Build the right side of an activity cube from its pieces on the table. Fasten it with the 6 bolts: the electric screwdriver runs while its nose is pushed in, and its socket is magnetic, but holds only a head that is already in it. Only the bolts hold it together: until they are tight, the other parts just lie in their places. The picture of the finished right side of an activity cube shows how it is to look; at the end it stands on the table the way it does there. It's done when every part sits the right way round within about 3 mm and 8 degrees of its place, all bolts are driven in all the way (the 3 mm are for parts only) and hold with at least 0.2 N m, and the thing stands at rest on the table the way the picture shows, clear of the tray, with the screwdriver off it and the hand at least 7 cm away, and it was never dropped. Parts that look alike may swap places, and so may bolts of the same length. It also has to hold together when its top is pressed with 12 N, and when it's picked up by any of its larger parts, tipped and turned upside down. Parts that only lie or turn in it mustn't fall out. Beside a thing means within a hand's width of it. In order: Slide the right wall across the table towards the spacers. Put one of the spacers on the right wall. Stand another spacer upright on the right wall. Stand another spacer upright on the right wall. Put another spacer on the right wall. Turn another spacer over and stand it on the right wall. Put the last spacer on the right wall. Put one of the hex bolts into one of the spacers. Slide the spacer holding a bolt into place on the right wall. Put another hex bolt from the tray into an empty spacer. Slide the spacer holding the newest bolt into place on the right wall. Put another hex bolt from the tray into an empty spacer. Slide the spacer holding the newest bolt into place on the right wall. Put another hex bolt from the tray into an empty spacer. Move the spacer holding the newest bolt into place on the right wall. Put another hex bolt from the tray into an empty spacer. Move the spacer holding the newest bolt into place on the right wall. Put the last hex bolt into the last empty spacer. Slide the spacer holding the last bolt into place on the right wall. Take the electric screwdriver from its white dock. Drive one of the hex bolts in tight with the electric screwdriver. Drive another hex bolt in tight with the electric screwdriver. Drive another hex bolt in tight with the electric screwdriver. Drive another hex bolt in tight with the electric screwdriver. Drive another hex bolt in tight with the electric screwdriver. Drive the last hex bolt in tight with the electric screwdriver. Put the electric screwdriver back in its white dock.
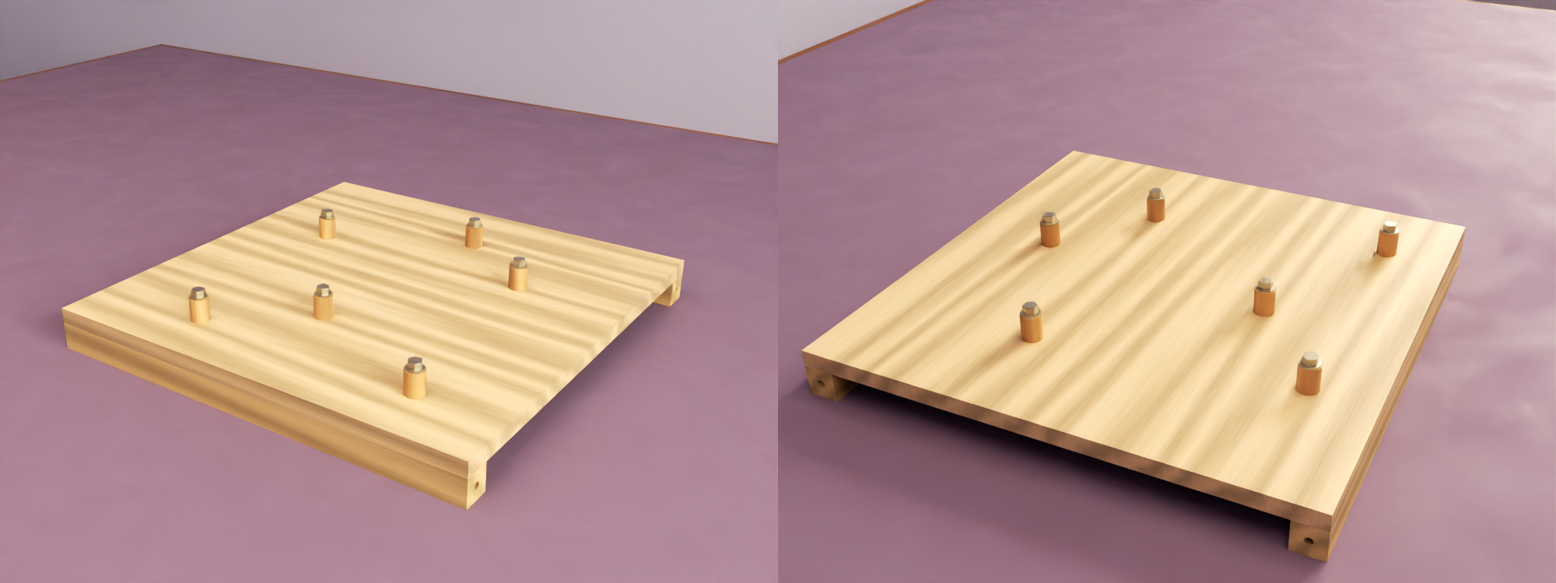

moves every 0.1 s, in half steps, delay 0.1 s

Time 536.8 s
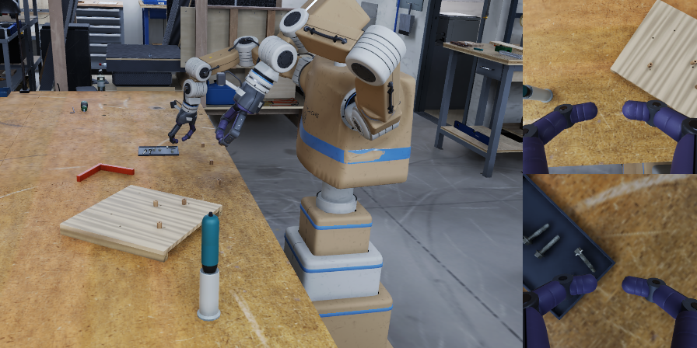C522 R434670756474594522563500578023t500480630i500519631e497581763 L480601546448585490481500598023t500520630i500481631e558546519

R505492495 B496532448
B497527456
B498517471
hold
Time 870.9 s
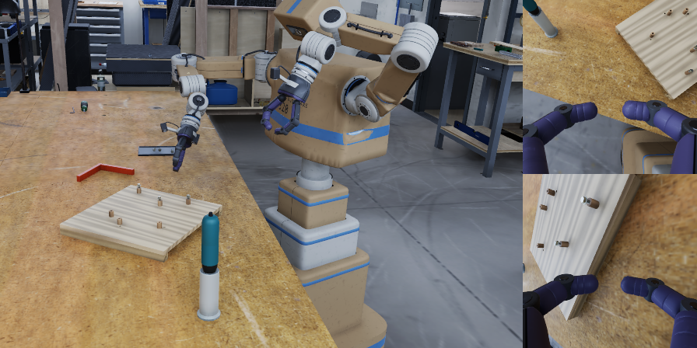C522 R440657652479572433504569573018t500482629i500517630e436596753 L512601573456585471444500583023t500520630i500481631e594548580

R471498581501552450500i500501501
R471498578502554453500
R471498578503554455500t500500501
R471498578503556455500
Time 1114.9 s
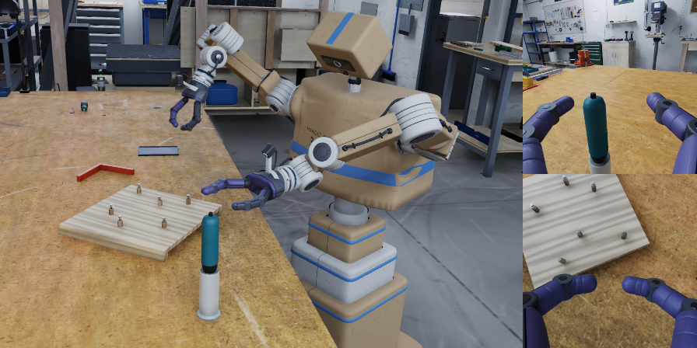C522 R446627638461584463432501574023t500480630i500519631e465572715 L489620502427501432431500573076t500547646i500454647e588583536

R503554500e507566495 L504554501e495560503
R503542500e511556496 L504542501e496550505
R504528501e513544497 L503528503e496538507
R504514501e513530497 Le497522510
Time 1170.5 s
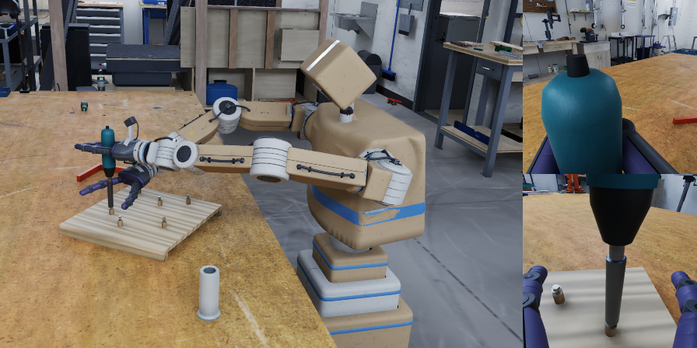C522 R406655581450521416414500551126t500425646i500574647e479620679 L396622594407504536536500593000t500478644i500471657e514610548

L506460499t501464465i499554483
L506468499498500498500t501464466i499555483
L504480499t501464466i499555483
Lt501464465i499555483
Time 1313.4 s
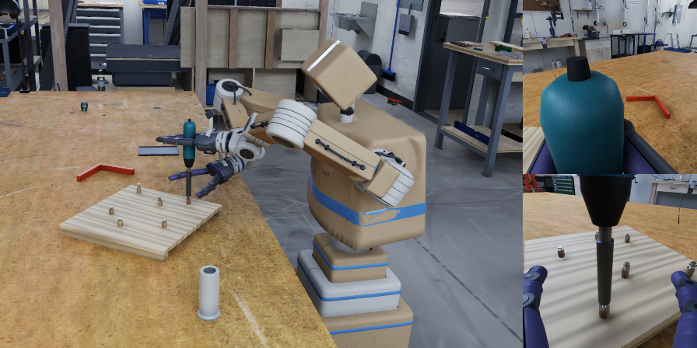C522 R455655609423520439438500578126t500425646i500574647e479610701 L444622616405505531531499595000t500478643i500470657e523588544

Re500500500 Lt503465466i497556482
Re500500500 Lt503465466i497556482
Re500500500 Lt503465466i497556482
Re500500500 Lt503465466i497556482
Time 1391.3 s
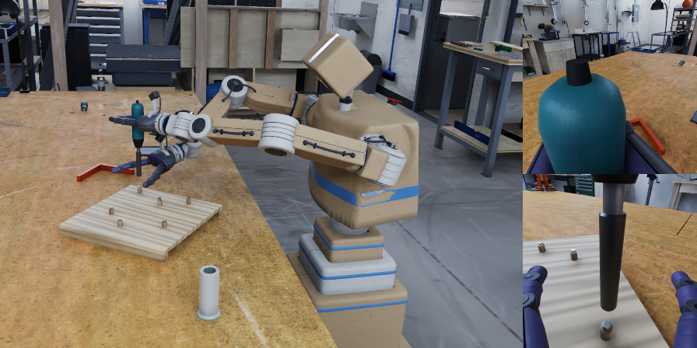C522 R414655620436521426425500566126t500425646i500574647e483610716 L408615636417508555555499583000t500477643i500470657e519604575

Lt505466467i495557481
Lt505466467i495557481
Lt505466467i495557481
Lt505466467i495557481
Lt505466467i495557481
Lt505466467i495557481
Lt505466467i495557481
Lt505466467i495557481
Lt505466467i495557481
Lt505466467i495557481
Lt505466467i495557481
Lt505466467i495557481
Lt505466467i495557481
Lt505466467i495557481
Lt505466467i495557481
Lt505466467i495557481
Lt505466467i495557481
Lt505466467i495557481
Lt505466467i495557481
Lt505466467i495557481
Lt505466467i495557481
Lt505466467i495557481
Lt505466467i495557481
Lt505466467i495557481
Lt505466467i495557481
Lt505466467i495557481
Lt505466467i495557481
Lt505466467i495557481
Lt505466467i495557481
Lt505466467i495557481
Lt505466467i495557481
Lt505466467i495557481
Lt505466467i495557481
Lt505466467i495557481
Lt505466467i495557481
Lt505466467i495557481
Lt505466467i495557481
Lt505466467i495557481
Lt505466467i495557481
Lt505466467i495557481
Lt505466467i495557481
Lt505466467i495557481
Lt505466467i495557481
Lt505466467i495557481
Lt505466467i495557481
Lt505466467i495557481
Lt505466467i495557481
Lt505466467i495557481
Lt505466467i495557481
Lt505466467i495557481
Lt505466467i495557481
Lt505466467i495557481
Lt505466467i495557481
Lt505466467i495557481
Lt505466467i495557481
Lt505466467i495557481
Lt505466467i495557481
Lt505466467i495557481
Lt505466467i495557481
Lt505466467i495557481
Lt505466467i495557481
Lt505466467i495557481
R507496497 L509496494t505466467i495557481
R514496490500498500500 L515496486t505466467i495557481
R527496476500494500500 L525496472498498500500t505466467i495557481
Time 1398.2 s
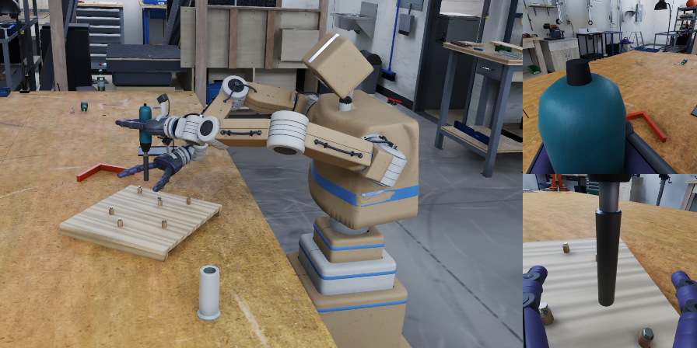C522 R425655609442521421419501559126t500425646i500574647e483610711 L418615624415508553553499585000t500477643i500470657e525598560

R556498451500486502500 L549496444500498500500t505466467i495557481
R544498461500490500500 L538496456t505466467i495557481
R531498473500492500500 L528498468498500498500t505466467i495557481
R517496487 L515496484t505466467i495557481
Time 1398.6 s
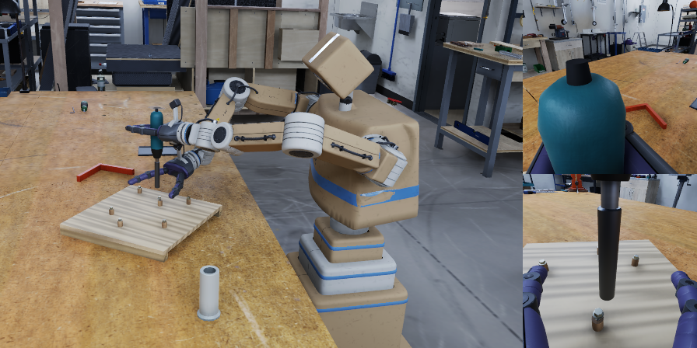C522 R434655600448521417415500553126t500425646i500574647e484610707 L426615614415508552552498586000t500477643i500470657e532596549

L507496495t505466467i495557481
Lt505466467i495557481
Lt505466467i495557481
Lt505466467i495557481
L504496503t505466467i495557481
Lt505466467i495557481
Lt505466467i495557481
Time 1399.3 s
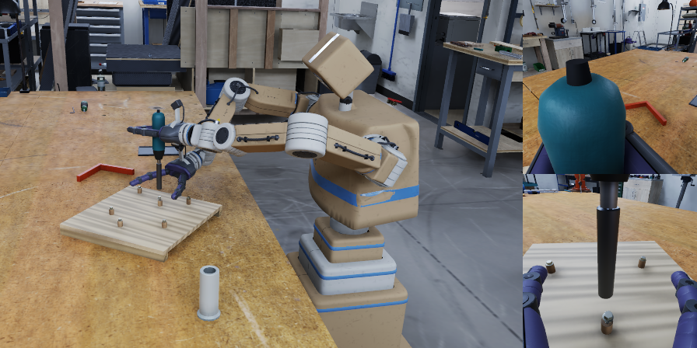C522 R435655600449521417415500552126t500425646i500574647e484610706 L426615613415508552552498585000t500477643i500470657e533595548

Lt505466467i495557481
Lt505466467i495557481
Lt505466467i495557481
Lt505466467i495557481
Lt505466467i495557481
Lt505466467i495557481
Lt505466467i495557481
Lt505466467i495557481
Lt505466467i495557481
Lt505466467i495557481
Lt505466467i495557481
Lt505466467i495557481
Lt505466467i495557481
Lt505466467i495557481
Lt505466467i495557481
Lt505466467i495557481
Lt505466467i495557481
Lt505466467i495557481
Lt505466467i495557481
Lt505466467i495557481
Lt505466467i495557481
Lt505466467i495557481
Lt505466467i495557481
Lt505466467i495557481
Lt505466467i495557481
Lt505466467i495557481
Lt505466467i495557481
Lt505466467i495557481
Lt505466467i495557481
Lt505466467i495557481
Lt505466467i495557481
Lt505466467i495557481
Lt505466467i495557481
Lt505466467i495557481
Lt505466467i495557481
Lt505466467i495557481
Lt505466467i495557481
Lt505466467i495557481
Lt505466467i495557481
Lt505466467i495557481
Lt505466467i495557481
Lt505466467i495557481
Lt505466467i495557481
Lt505466467i495557481
Lt505466467i495557481
Lt505466467i495557481
Lt505466467i495557481
Lt505466467i495557481
Lt505466467i495557481
Lt505466467i495557481
Lt505466467i495557481
Lt505466467i495557481
L503500507t505466467i495557481
L502506511500504498500t505466467i495557481
L502514511t505466467i495557481
L503518505t505466467i495557481
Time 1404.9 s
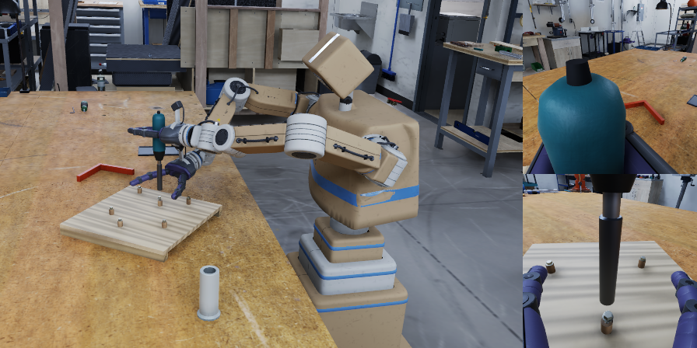C522 R435655600449521417415500552126t500425646i500574647e484610706 L426617614416508553553498585000t500477643i500470657e532597549

L504516503t505466467i495557481
L502512502t505466467i495557481
Lt505466467i495557481
Lt505466467i495557481
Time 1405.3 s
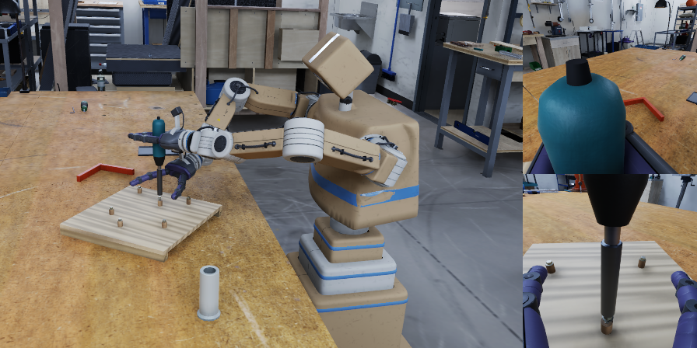C522 R435655600449521417415500552126t500425646i500574647e484610706 L426621615416508553553498585000t500477643i500470657e531598548

Lt505466467i495557481
Lt505466467i495557481
Lt505466467i495557481
Lt505466467i495557481
Lt505466467i495557481
Lt505466467i495557481
Lt505466467i495557481
Lt505466467i495557481
Lt505466467i495557481
Lt505466467i495557481
Lt505466467i495557481
Lt505466467i495557481
Lt505466467i495557481
Lt505466467i495557481
Lt505466467i495557481
Lt505466467i495557481
Lt505466467i495557481
Lt505466467i495557481
Lt505466467i495557481
Lt505466467i495557481
Lt505466467i495557481
Lt505466467i495557481
Lt505466467i495557481
Lt505466467i495557481
Lt505466467i495557481
Lt505466467i495557481
Lt505466467i495557481
Lt505466467i495557481
Lt505466467i495557481
Lt505466467i495557481
Lt505466467i495557481
Lt505466467i495557481
Lt505466467i495557481
L502498500t505466467i495557481
L502500500t505466467i495557481
L502500500t505466467i495557481
L502500500t505466467i495557481
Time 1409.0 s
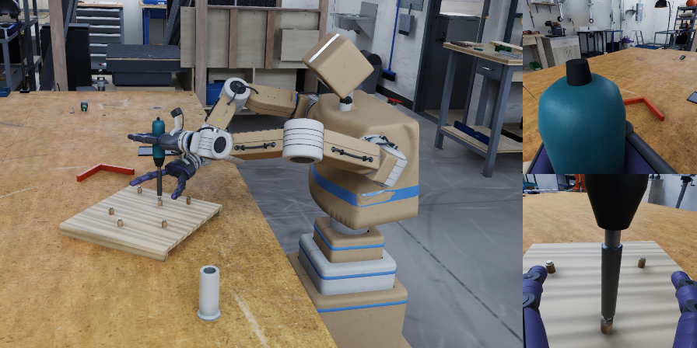C522 R435655600449521417415500552126t500425646i500574647e484610706 L426621614416508553553498585000t500477643i500470657e531599548

L504502503t505466467i495557481
L504502503t505466467i495557481
Lt505466467i495557481
L502498500t505466467i495557481
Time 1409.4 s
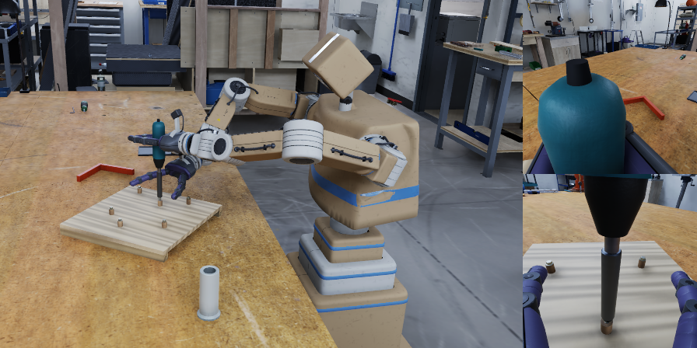C522 R435655600449521417415500552126t500425646i500574647e484610706 L426622614416508553553498585000t500477643i500470657e531599548

Lt505466467i495557481
Lt505466467i495557481
Lt505466467i495557481
Lt505466467i495557481
Lt505466467i495557481
Lt505466467i495557481
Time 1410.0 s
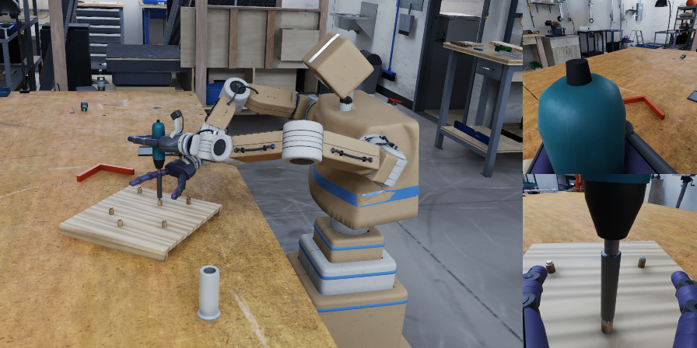C522 R435655600449521417415500552126t500425646i500574647e484610706 L426622614416508553553498585000t500477643i500470657e531600548

Lt505466467i495557481
Lt505466467i495557481
Lt505466467i495557481
Lt505466467i495557481
Lt505466467i495557481
Lt505466467i495557481
Lt505466467i495557481
Lt505466467i495557481
Lt505466467i495557481
Lt505466467i495557481
Lt505466467i495557481
Lt505466467i495557481
Lt505466467i495557481
Lt505466467i495557481
Lt505466467i495557481
Lt505466467i495557481
Lt505466467i495557481
Lt505466467i495557481
Lt505466467i495557481
Lt505466467i495557481
Lt505466467i495557481
Lt505466467i495557481
Lt505466467i495557481
Lt505466467i495557481
Lt505466467i495557481
Lt505466467i495557481
Lt505466467i495557481
Lt505466467i495557481
Lt505466467i495557481
Lt505466467i495557481
Lt505466467i495557481
Lt505466467i495557481
Lt505466467i495557481
Lt505466467i495557481
Lt505466467i495557481
Lt505466467i495557481
Lt505466467i495557481
Lt505466467i495557481
Lt505466467i495557481
Lt505466467i495557481
Lt505466467i495557481
Lt505466467i495557481
Lt505466467i495557481
Lt505466467i495557481
Lt505466467i495557481
Lt505466467i495557481
Lt505466467i495557481
Lt505466467i495557481
Lt505466467i495557481
Lt505466467i495557481
Lt505466467i495557481
Lt505466467i495557481
Lt505466467i495557481
Lt505466467i495557481
Lt505466467i495557481
Lt505466467i495557481
Lt505466467i495557481
Lt505466467i495557481
Lt505466467i495557481
Lt505466467i495557481
Lt505466467i495557481
Lt505466467i495557481
Lt505466467i495557481
Lt505466467i495557481
Lt505466467i495557481
Lt505466467i495557481
Lt505466467i495557481
L504496503t505466467i495557481
L506496503t505466467i495557481
Lt505466467i495557481
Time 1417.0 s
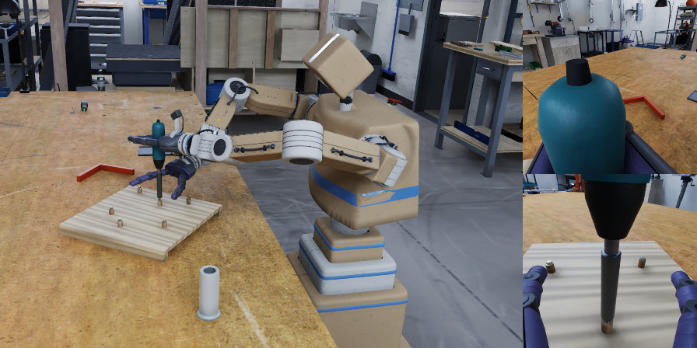C522 R435655600449521417415500552126t500425646i500574647e484610706 L426622614416508553553498585000t500477643i500470657e531599548

Lt505466467i495557481
Lt505466467i495557481
Lt505466467i495557481
L504498501t505466467i495557481
Lt505466467i495557481
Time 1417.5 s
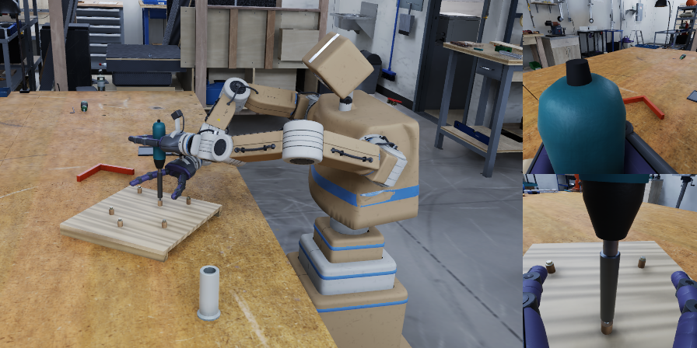C522 R435655600449521417415500552126t500425646i500574647e484610706 L427622614416508553553498585000t500477643i500470657e531599548

L502498502t505466467i495557481
L502498502t505466467i495557481
Lt505466467i495557481
Lt505466467i495557481
Lt505466467i495557481
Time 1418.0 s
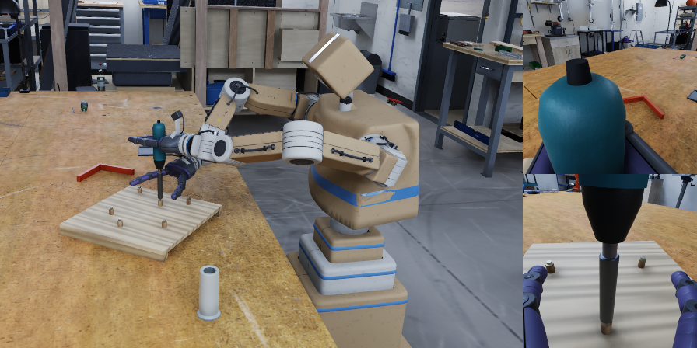C522 R435655600449521417415500552126t500425646i500574647e484610706 L427623614416509553553498585000t500477643i500470657e531600548

Lt505466467i495557481
Lt505466467i495557481
Lt505466467i495557481
Lt505466467i495557481
Lt505466467i495557481
Lt505466467i495557481
Lt505466467i495557481
Lt505466467i495557481
Lt505466467i495557481
Lt505466467i495557481
Lt505466467i495557481
Lt505466467i495557481
Lt505466467i495557481
Lt505466467i495557481
Lt505466467i495557481
Lt505466467i495557481
Lt505466467i495557481
Lt505466467i495557481
Lt505466467i495557481
Lt505466467i495557481
Lt505466467i495557481
Lt505466467i495557481
Lt505466467i495557481
Lt505466467i495557481
Lt505466467i495557481
Lt505466467i495557481
Lt505466467i495557481
Lt505466467i495557481
Lt505466467i495557481
Lt505466467i495557481
L504498503t505466467i495557481
L504502503t505466467i495557481
L502504502t505466467i495557481
L502508502t505466467i495557481
L502510500t505466467i495557481
Lt505466467i495557481
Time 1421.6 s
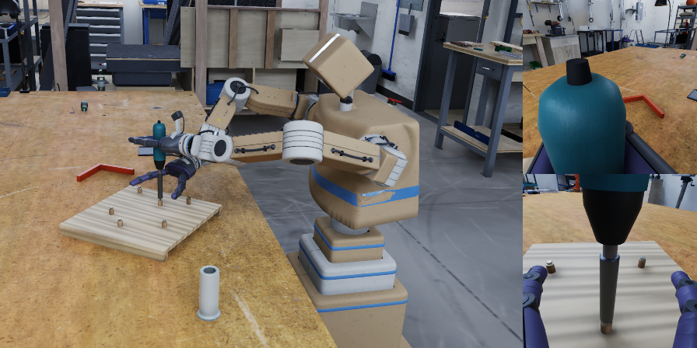C522 R435655600449521417415500552126t500425646i500574647e484610706 L427623615416509553553498585000t500477643i500470657e531600548

Lt505466467i495557481
Lt505466467i495557481
Lt505466467i495557481
L502506502t505466467i495557481
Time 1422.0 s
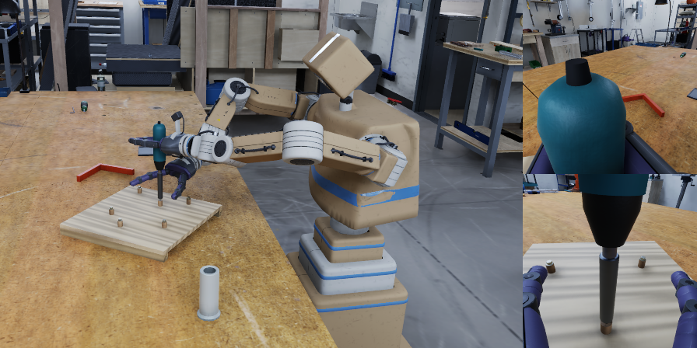C522 R435655600449521417415500552126t500425646i500574647e484610706 L427624614416509553553498585000t500477643i500470657e531600548

Lt505466467i495557481
L502502500t505466467i495557481
L502496500t505466467i495557481
L502494500t505466467i495557481
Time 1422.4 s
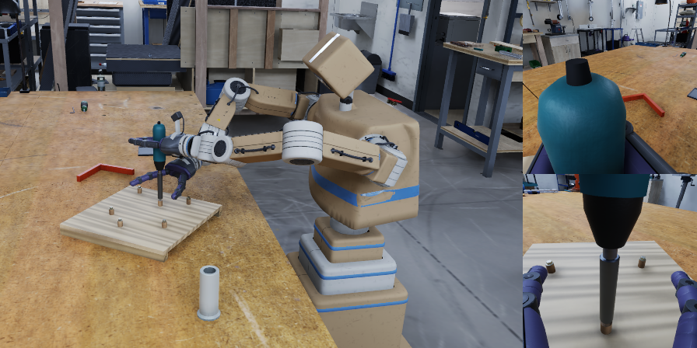C522 R435655600449521417415500552126t500425646i500574647e484610706 L427623615416509553553498585000t500477643i500470657e531600548

Lt505466467i495557481
L504496501t505466467i495557481
Lt505466467i495557481
Lt505466467i495557481
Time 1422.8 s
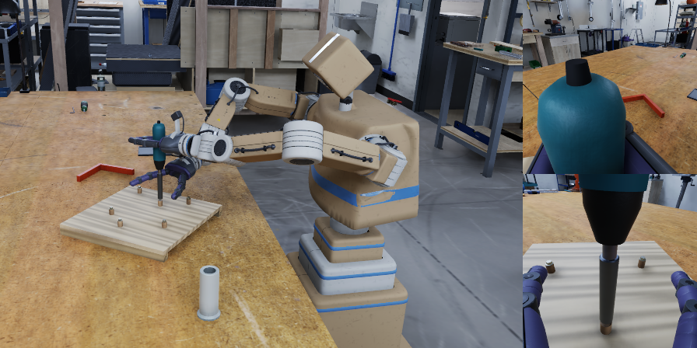C522 R435655600449521417415500552126t500425646i500574647e484610706 L427623614416509553553498585000t500477643i500470657e531600548

L502496502t505466467i495557481
Lt505466467i495557481
Lt505466467i495557481
Lt505466467i495557481
Lt505466467i495557481
Lt505466467i495557481
Lt505466467i495557481
Lt505466467i495557481
Lt505466467i495557481
Lt505466467i495557481
Lt505466467i495557481
Lt505466467i495557481
Lt505466467i495557481
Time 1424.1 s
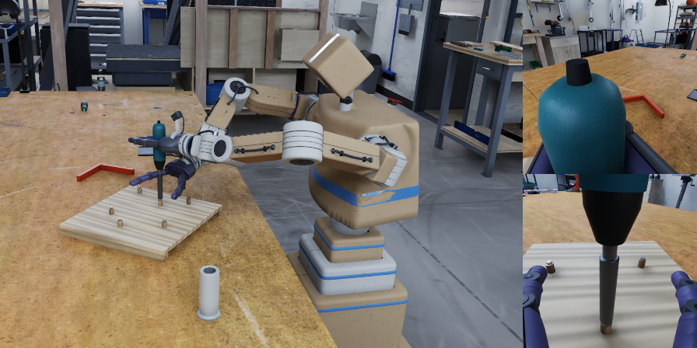C522 R435655600449521417415500552126t500425646i500574647e484610706 L427623614416509553553498585000t500477643i500470657e531600548

Lt505466467i495557481
Lt505466467i495557481
Lt505466467i495557481
Lt505466467i495557481
Lt505466467i495557481
Lt505466467i495557481
Lt505466467i495557481
Lt505466467i495557481
Lt505466467i495557481
Lt505466467i495557481
Lt505466467i495557481
Lt505466467i495557481
Lt505466467i495557481
Lt505466467i495557481
Lt505466467i495557481
Lt505466467i495557481
Lt505466467i495557481
Lt505466467i495557481
Lt505466467i495557481
L504500503t505466467i495557481e495502507
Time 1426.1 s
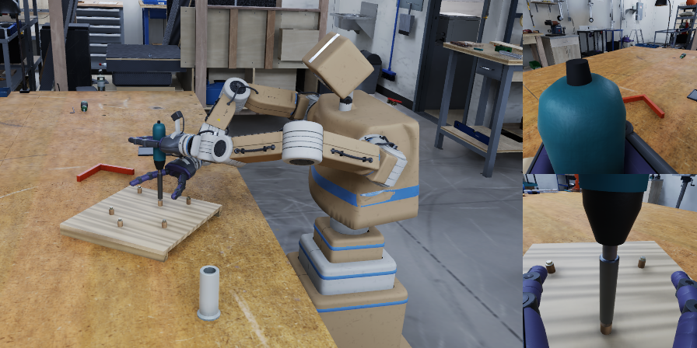C522 R435655600449521417415500552126t500425646i500574647e484610706 L427623614416509553553498585000t500477643i500470657e531600548

L504502503t505466467i495557481
L502506502t505466467i495557481
L502508500t505466467i495557481
L502508500t505466467i495557481
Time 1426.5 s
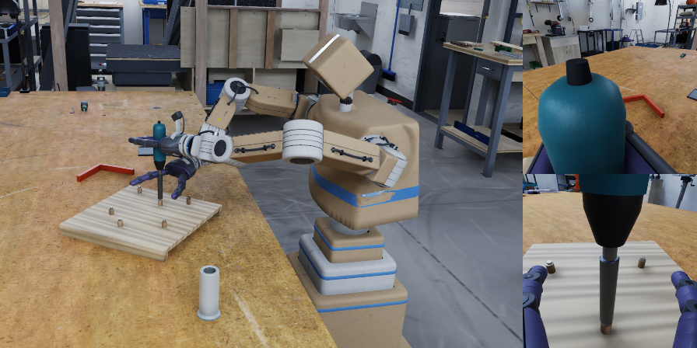C522 R435655600449521417415500552126t500425646i500574647e484610706 L427624615416509553553498585000t500477643i500470657e531600549

L502508500t505466467i495557481
Lt505466467i495557481
Lt505466467i495557481
L502506500t505466467i495557481
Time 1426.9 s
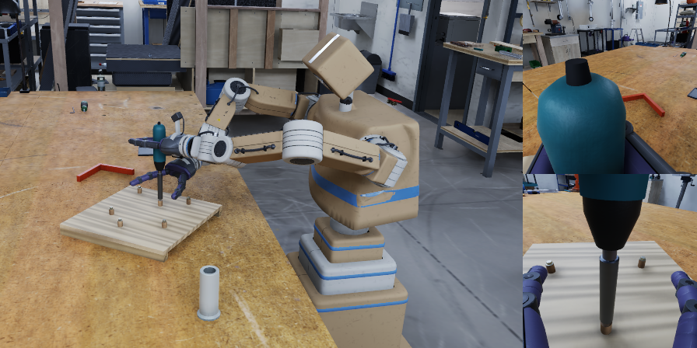C522 R435655600449521417415500552126t500425646i500574647e484610706 L427624615416509553553498585000t500477643i500470657e531600549

Lt505466467i495557481
Lt505466467i495557481
Lt505466467i495557481
Lt505466467i495557481
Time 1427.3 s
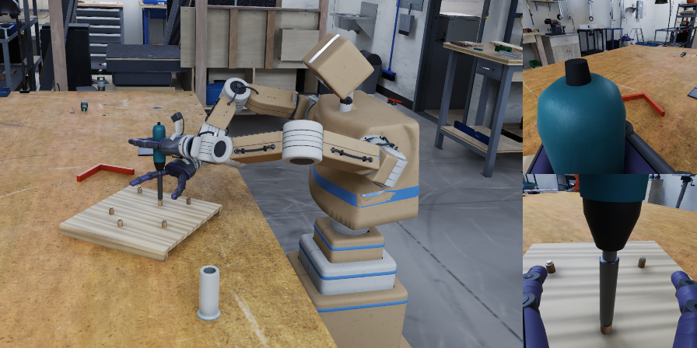C522 R435655600449521417415500552126t500425646i500574647e484610706 L427624614416509553553498585000t500477643i500470657e531600549

Lt505466467i495557481
L504506501t505466467i495557481
Lt505466467i495557481
Lt505466467i495557481
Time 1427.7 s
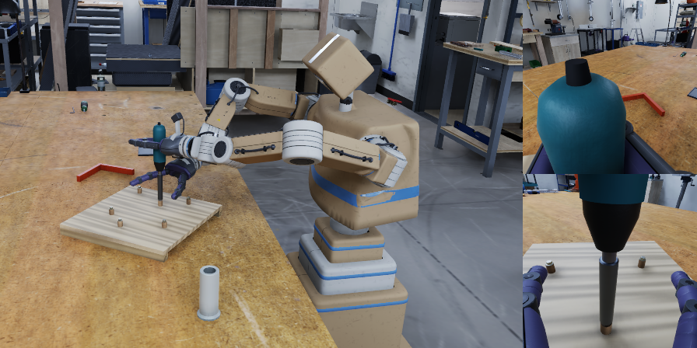C522 R435655600449521417415500552126t500425646i500574647e484610706 L427624614416509553553498585000t500477643i500470657e531600548

Lt505466467i495557481
Lt505466467i495557481
L502506502t505466467i495557481
Lt505466467i495557481
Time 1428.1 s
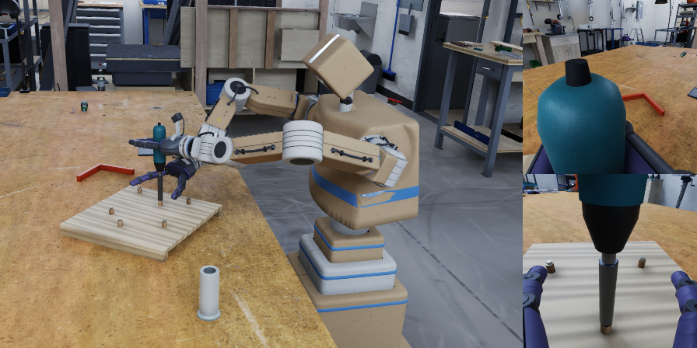C522 R435655600449521417415500552126t500425646i500574647e484610706 L427625614416509553553498585000t500477643i500470657e531600548

Lt505466467i495557481
Lt505466467i495557481
L502506500t505466467i495557481
Lt505466467i495557481
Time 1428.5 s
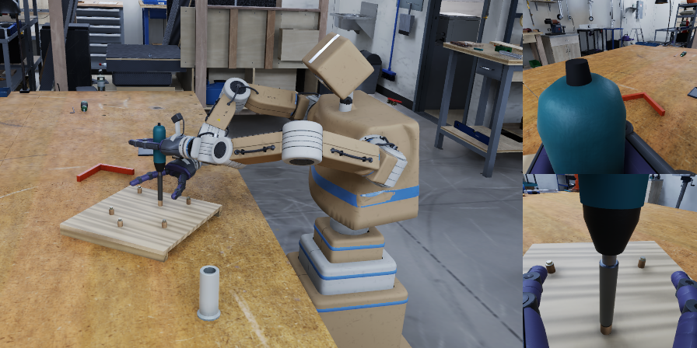C522 R435655600449521417415500552126t500425646i500574647e484610706 L427625615416509553553498585000t500477643i500470657e530600548

Lt505466467i495557481
Lt505466467i495557481
Lt505466467i495557481
L502506502t505466467i495557481
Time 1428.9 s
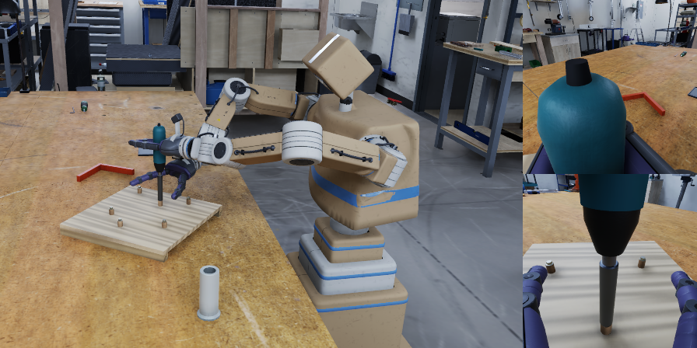C522 R435655600449521417415500552126t500425646i500574647e484610706 L427625614416509553553498585000t500477643i500470657e530600549

Lt505466467i495557481
Lt505466467i495557481
L504506501t505466467i495557481
Lt505466467i495557481
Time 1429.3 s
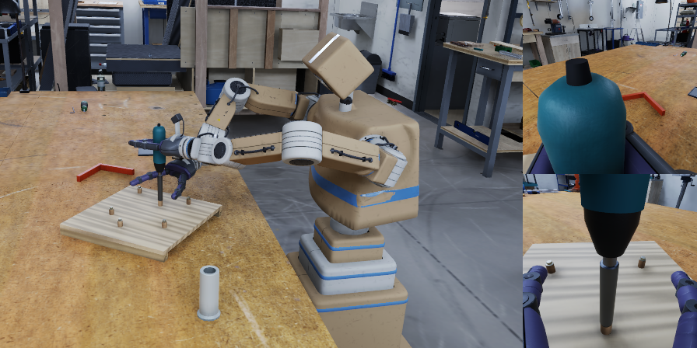C522 R435655600449521417415500552126t500425646i500574647e484610706 L427625615416510553553498585000t500477643i500470657e530600549

L502506500t505466467i495557481
L502506500t505466467i495557481
Lt505466467i495557481
L502502500t505466467i495557481
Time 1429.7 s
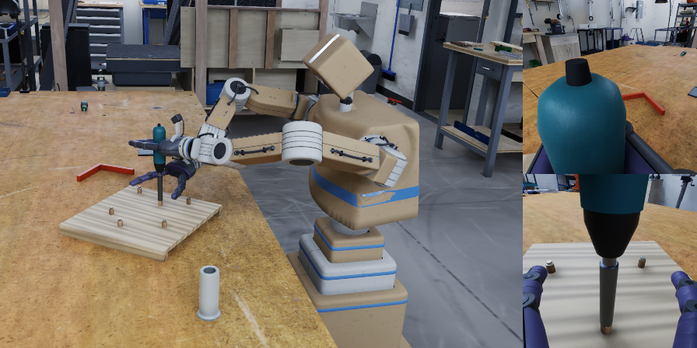C522 R435655600449521417415500552126t500425646i500574647e484610706 L427625615416510553553498585000t500477643i500470657e530600548

L502498500t505466467i495557481
L504496501t505466467i495557481
L504494501t505466467i495557481
Lt505466467i495557481
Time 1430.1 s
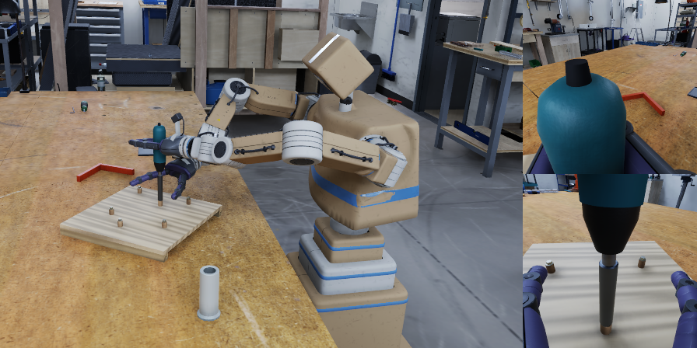C522 R435655600449521417415500552126t500425646i500574647e484610706 L427624614416510553553498585000t500477643i500470657e531600548

Lt505466467i495557481
Lt505466467i495557481
Lt505466467i495557481
Lt505466467i495557481
